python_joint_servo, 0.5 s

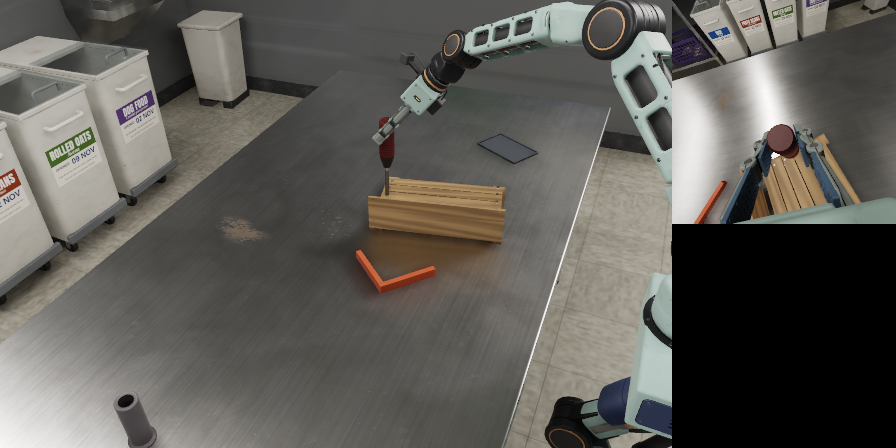R joints 48 48 21 70 15 34 -48, 704 -355 205, 63 2 -78, 1 -100 -1, 36. Torso joints 306. Base. Camera 194 787 859, 41 -69 -59, -88 -46 -6
arm.servo_j([0.830, 0.838, 0.363, 1.213, 0.256, 0.586, -0.831])
arm.gripper.move(0.036)
torso.move(0.306)
base.move(0.000, 0.000, 0.000)

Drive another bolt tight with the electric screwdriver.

arm.servo_j([0.830, 0.848, 0.365, 1.216, 0.256, 0.576, -0.837])
arm.gripper.move(0.000)
